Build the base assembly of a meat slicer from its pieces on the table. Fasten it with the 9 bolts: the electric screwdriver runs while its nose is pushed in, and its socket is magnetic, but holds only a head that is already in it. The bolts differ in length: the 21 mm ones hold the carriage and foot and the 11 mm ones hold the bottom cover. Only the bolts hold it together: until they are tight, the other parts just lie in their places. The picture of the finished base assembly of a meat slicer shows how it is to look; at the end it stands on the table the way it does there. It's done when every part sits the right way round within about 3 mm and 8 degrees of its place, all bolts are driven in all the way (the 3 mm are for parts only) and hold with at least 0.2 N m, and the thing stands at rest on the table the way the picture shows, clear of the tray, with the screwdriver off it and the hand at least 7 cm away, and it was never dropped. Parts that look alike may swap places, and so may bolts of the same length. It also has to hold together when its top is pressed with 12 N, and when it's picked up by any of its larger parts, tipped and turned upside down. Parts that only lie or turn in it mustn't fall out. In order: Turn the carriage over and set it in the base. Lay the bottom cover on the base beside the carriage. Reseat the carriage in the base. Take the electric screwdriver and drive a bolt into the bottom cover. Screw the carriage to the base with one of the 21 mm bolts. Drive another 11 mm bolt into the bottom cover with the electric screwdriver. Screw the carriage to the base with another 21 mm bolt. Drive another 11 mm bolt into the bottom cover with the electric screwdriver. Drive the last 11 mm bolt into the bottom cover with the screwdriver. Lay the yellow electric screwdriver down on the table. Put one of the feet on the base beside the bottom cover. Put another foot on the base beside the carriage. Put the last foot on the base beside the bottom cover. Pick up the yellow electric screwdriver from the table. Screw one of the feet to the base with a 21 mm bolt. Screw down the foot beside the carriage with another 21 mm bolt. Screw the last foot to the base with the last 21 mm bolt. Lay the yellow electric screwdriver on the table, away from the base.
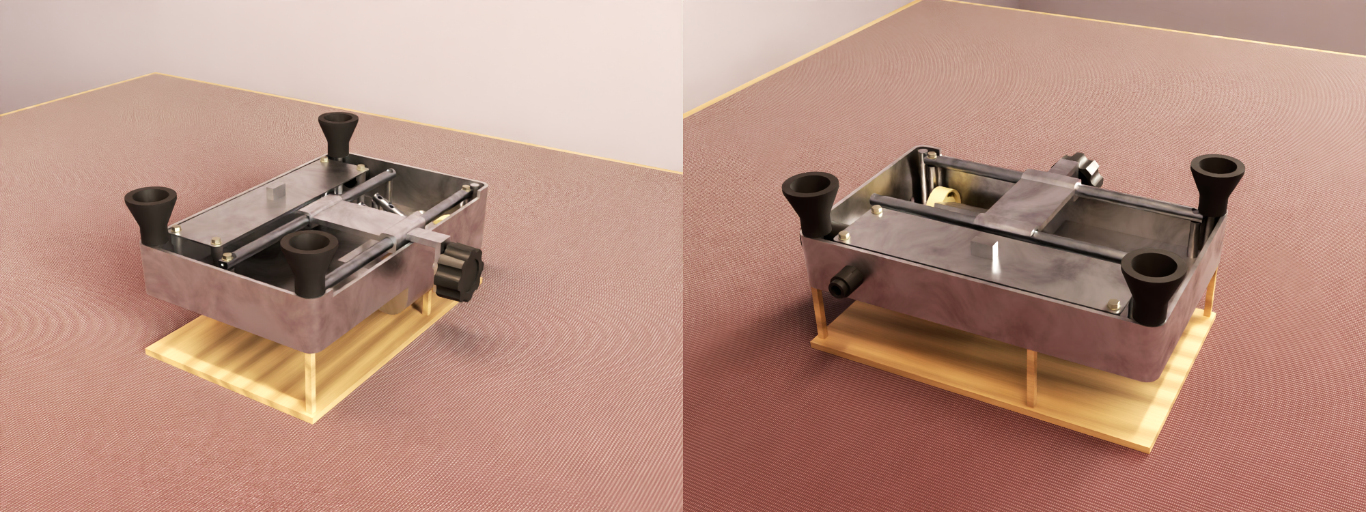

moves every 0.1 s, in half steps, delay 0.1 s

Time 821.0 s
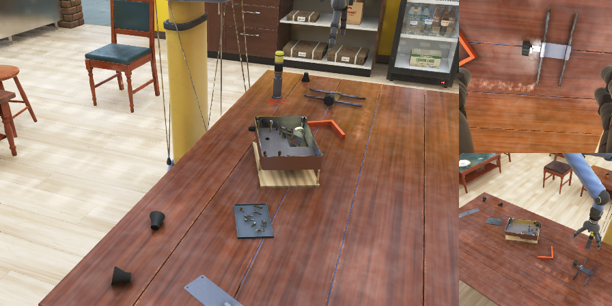C529 R608614704500600501534500594152t500408677i515590678m485590678e541473639

hold
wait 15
R498498502502502500500t500501500
R498504498506506502500t500505502i500497501m500497501e480536478
R498510494512512504500t500510504i500492503m500492503e466560464
R496518490520520506500t500517505i500486504m500486504
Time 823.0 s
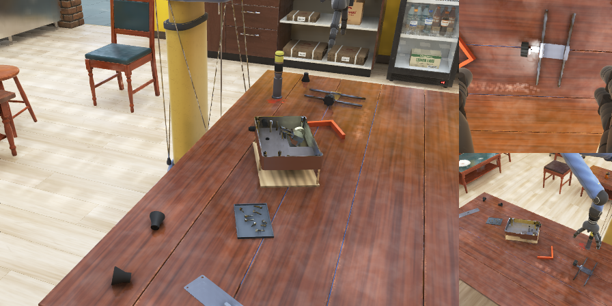C529 R608615704499600504537497593152t500411678i515589679m485589679e539476637

R496522486524524506500t500515505i500488504m500488504
R494526486526524506500t500515503i500488503m500488503
R494526486526526506500t500508501i500493501m500493501
R494528488526528508500t500507501i500494501m500494501
R496530488526526508500t500503499i500497499m500497499
